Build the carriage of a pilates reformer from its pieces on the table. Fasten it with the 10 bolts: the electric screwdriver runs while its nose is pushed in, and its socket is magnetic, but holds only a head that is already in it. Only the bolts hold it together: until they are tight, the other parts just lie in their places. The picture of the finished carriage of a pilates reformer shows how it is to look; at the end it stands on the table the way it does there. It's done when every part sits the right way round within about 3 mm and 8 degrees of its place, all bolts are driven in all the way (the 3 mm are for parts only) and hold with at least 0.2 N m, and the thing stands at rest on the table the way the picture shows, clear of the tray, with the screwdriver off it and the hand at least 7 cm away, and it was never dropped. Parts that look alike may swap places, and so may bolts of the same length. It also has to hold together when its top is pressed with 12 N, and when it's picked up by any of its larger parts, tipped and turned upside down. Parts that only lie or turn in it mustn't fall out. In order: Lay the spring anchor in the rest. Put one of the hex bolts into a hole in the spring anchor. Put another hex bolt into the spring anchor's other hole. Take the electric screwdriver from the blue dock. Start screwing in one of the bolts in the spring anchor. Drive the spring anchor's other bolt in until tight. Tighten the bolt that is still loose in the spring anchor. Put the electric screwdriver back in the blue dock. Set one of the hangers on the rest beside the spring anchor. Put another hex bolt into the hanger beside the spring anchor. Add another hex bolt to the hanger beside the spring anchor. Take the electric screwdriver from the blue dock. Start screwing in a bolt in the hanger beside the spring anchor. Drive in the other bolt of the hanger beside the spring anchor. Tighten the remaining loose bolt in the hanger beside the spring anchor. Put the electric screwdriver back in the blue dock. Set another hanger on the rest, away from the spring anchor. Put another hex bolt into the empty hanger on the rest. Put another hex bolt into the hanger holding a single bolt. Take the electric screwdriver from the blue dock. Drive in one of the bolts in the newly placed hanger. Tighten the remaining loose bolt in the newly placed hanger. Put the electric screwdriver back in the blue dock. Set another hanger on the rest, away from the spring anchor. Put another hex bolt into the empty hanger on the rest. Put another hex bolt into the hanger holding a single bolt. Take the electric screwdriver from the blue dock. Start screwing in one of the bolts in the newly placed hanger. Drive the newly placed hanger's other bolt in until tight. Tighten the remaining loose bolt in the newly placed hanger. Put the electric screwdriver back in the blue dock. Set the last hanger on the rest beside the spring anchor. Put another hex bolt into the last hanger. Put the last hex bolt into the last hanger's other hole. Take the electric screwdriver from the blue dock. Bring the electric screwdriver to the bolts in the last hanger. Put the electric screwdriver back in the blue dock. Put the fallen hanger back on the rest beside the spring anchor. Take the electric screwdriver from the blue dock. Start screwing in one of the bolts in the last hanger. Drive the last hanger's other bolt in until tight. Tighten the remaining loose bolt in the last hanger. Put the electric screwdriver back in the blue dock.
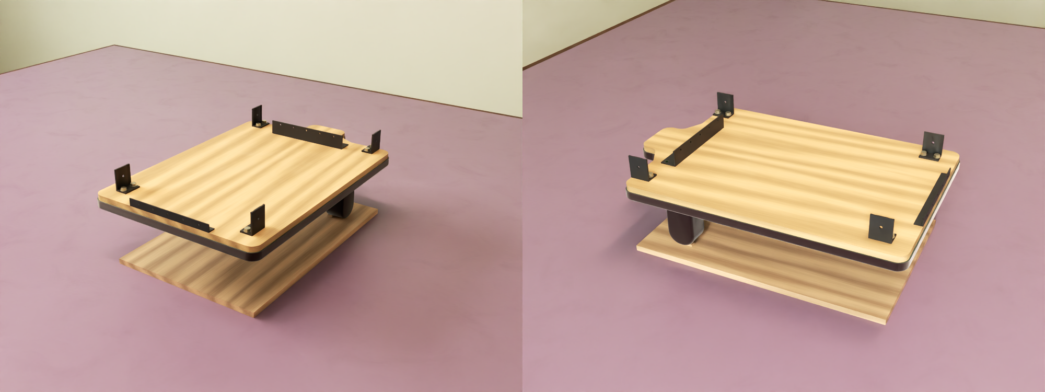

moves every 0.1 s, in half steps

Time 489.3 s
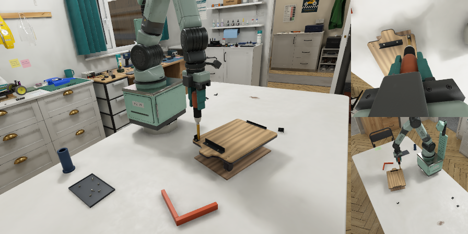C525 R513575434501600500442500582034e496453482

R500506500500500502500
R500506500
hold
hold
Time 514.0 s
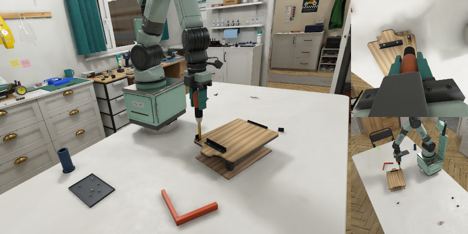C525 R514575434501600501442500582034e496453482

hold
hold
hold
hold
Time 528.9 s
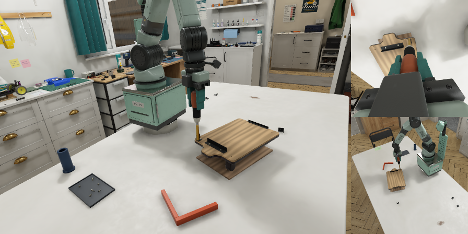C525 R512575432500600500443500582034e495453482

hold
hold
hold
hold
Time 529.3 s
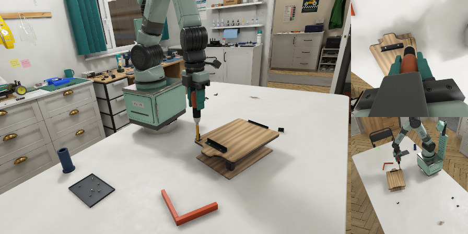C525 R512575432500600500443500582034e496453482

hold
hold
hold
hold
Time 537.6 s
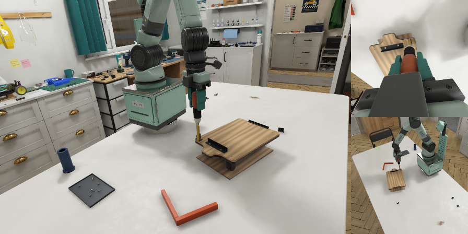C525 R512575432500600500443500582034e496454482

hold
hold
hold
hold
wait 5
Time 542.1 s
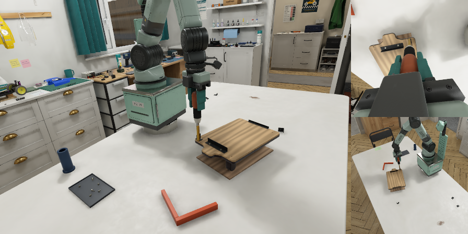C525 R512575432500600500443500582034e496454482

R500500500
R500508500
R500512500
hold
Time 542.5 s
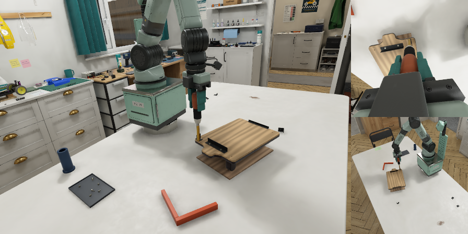C525 R512576432500600500443500582034e497454481

R500504500
R498498500
R498494500
hold
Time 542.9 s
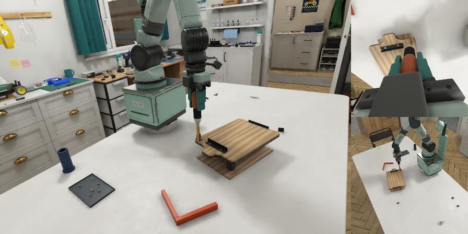C525 R512575432500600500443500582034e496454482

R500498500
hold
hold
hold
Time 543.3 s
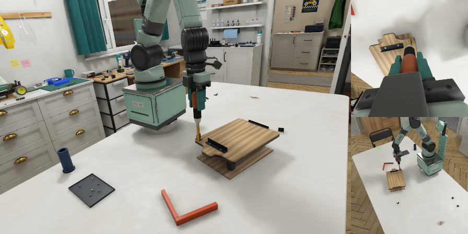C525 R512575432500600500443500582034e496454482

hold
hold
hold
hold
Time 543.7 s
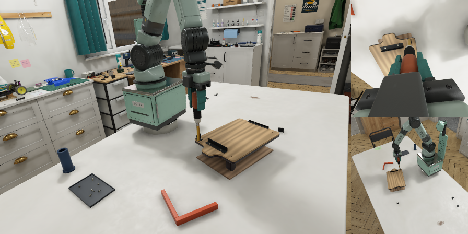C525 R512575432500600500443500582034e496454482

hold
hold
hold
hold
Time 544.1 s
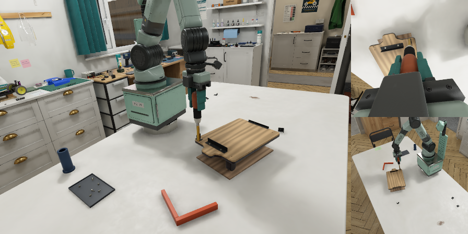C525 R512575432500600500443500582034e496454482

hold
hold
hold
hold
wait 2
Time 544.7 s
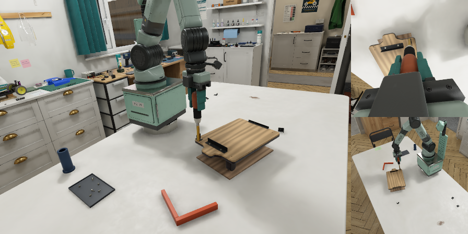C525 R512575432500600500443500582034e496454482

R500506500
R500512500
hold
R498504500
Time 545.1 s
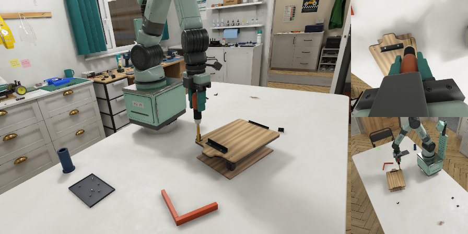C525 R513576432500600500443500582034e497454481

R498496500
R498492500
hold
hold
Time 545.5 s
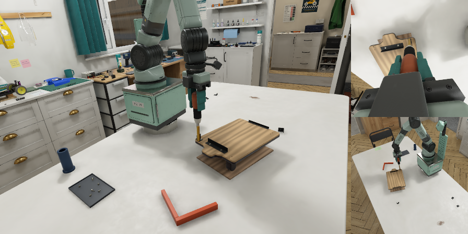C525 R512575432500600500443500582034e496454481

hold
hold
hold
hold
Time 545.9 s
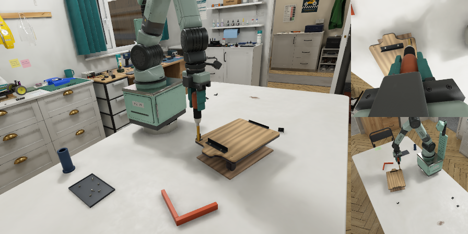C525 R512575432500600500443500582034e496454482

hold
hold
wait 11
R500500500
R500508500
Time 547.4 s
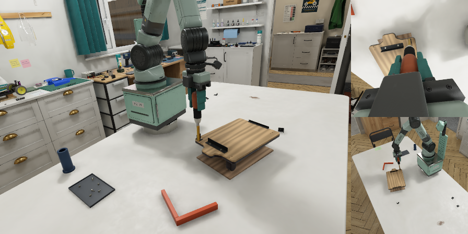C525 R513575432500600500443500582034e496454482

R500512500
hold
R500502500
R500496500
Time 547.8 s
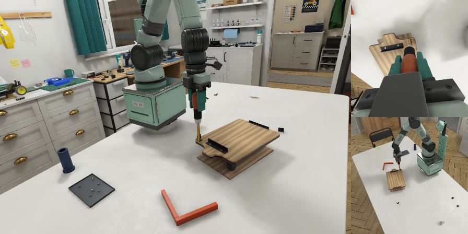C525 R513576432500600501443500582034e497454481

R498494500
R498494500
hold
hold
hold
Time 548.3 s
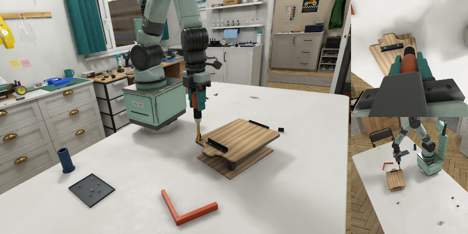C525 R513575432500600500443500582034e496454482

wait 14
R500502500
R500510500
R500512500
hold
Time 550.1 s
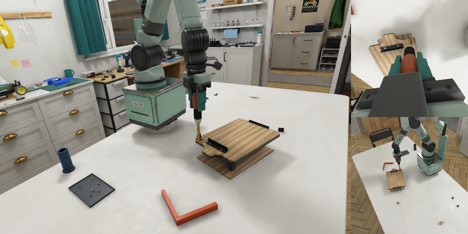C525 R513576432500600500443500582034e497454481

R500502500
R498496500
R498494500
hold
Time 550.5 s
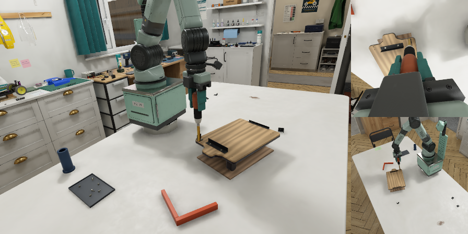C525 R513576432500600500443500582034e497454481

hold
hold
hold
hold
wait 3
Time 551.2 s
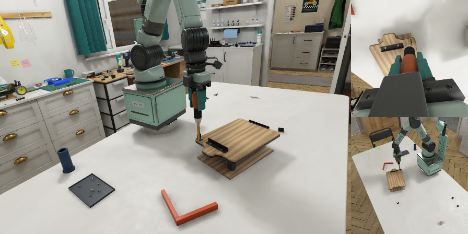C525 R513575432500600500443500582034e496454482

hold
hold
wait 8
R500498500
hold
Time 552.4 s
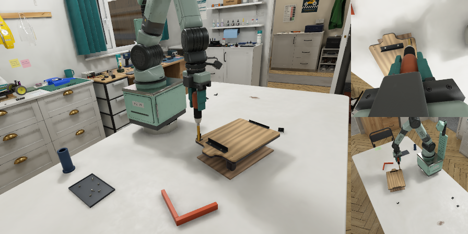C525 R513575432500600500443500582034e496454482

R500496500500498502500
R500494500500496502500
R500494500500496502500
hold
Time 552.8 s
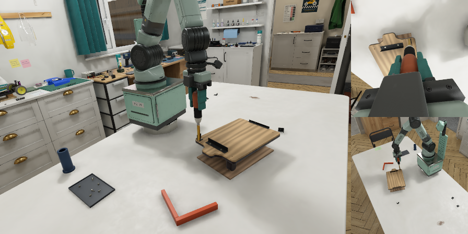C525 R513575432499600500441500581034e496454482

R498496500500500500500
R500498500500504500500
R500498500
R500498500500502500500
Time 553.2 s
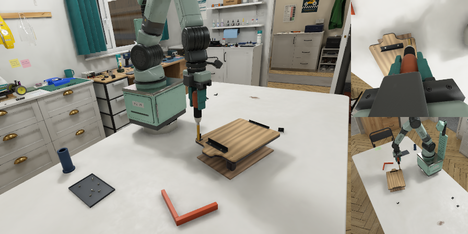C525 R513575432499600500442499582034e497454482

R500498500
hold
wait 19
R500492500
R500482500
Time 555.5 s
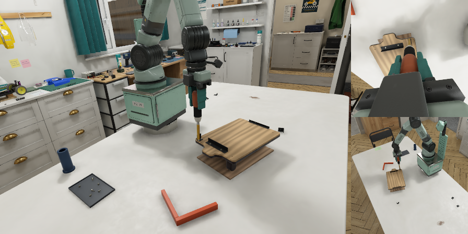C525 R513574432499600500442500582034e496453483

R500468500
R498460500
R478464498
R452476497
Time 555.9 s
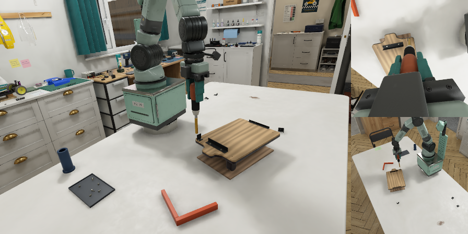C525 R510567432499600500442500582034e491451486

R424484497
R404486497
R398488498
R400492498500500500500
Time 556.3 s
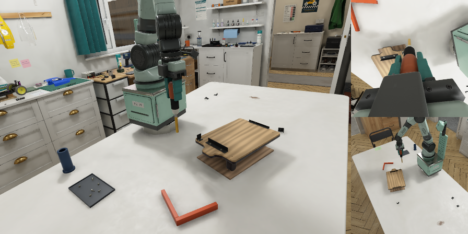C525 R490564432500600500442500582034e481448488

R400492496
R396492496
R392492498
R392494498
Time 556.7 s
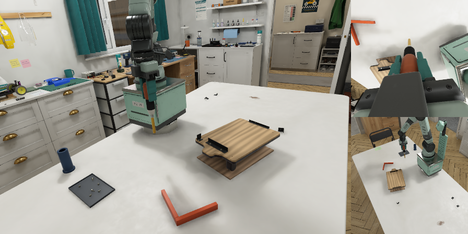C525 R468563432500600500443500582034e473446489

R390496495
R390496493
R392496492
R386498493
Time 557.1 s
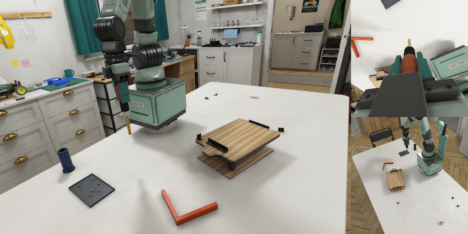C525 R445562431500600500442500582034e469447486

R390498495
R388498497
R392500496
R394500494
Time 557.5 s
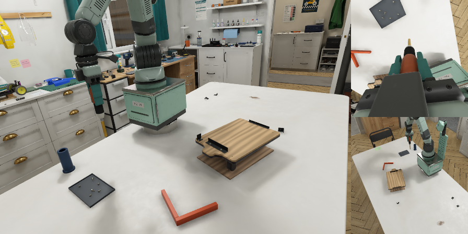C525 R422562431500600500442500582034e465449476

R394500494
R394500494
R392502496
R390504497
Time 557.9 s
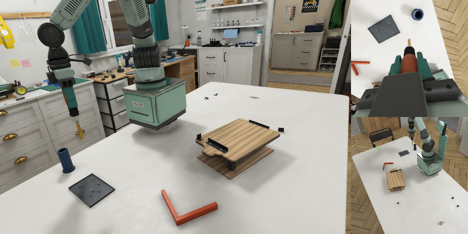C525 R399563430500600500442500582034e456454465

R398506496
R406508495
R428512495
R450516499
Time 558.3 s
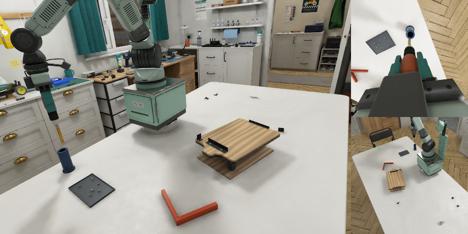C525 R381565429500600500442500582034e445461457

R476528500
R492544499
R500558500
R502564500
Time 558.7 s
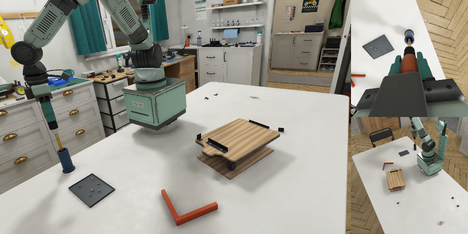C525 R379576430500600500442500582034e440466453

R502562502
R500556500
R500546500
R500534502
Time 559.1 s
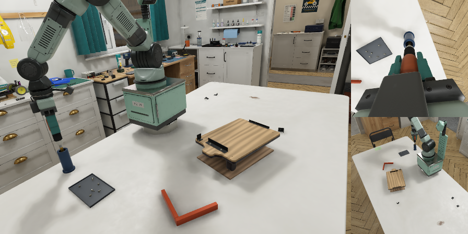C525 R379587430500600500443500582034e436471448

R500518500
hold
R500498500
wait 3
R500504500
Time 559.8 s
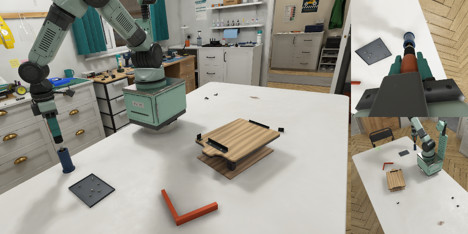C525 R379589430500600500443500582034e435472448

R500516500
R500522500
R500522500
R500518500
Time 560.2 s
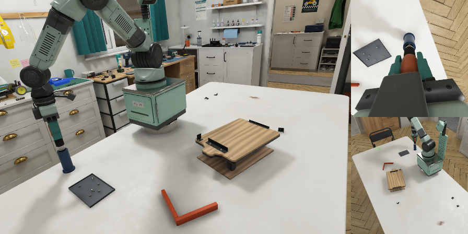C525 R379592430500600500443500582034e433474446

R500512500
R500508500
R500506500500500500528
R500504500
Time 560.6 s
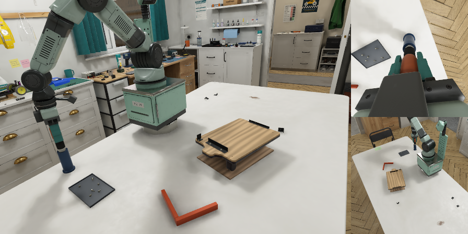C525 R379595430500600500442500582034e432476445

R500502500
hold
hold
hold
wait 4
